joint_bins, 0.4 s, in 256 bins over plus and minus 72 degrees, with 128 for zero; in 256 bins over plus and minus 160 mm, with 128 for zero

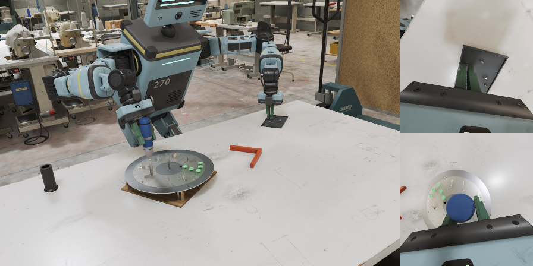R joints 120 75 -81 100 -102 71 -153, 581 -463 187, 51 0 -86, -1 -100 0, 34. L joints 125 56 -113 107 -93 71 166, 489 306 15, 1 0 -100, 91 41 1, 5. Torso joints 350. Base. Camera 1489 -1026 645, -69 60 -39, 67 74 -6

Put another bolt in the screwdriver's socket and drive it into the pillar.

128 128 128 128 128 128 128 0 128 129 128 128 128 128 128 17 128 128 128 128
